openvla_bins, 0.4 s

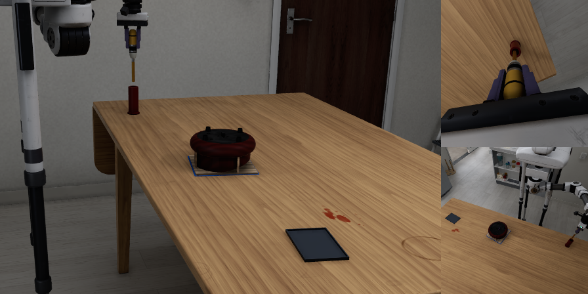R -330 -384 2322, -3 96 29, -100 -2 -4, 29. Base. Camera 1347, 3 -96 -29

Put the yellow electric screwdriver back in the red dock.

126 133 133 128 128 128 38 128 128 128
